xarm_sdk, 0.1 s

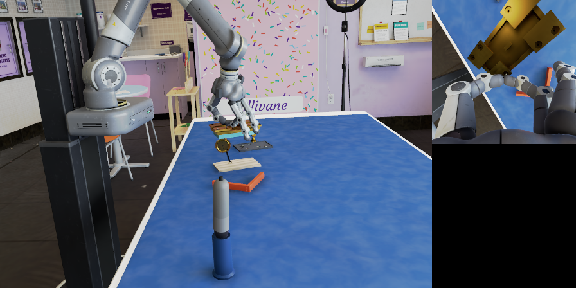R 445 107 173, -16 20 -96, 93 -31 -22, 0, tips 0 -12 158, 30 105 171, 0 9 159, -30 105 171. Base. Camera 780 -1210 504, -26 92 -28, 96 26 -6
arm.set_servo_cartesian([445.0, 106.8, 173.2, -167.0, -8.0, 69.9])
arm.set_gripper_position(0)
arm.move_thumb(0.0, -12.4, 157.6)
arm.move_index(30.3, 104.9, 170.6)
arm.move_middle(0.0, 8.6, 159.5)
arm.move_ring(-30.3, 104.8, 170.6)
base.move(0.0, 0.0, 0.0)

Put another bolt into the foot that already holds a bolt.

arm.set_servo_cartesian([445.3, 108.3, 173.0, -167.1, -7.1, 69.9])
arm.move_thumb(0.0, -10.4, 156.5)
arm.move_middle(0.0, 6.3, 158.5)
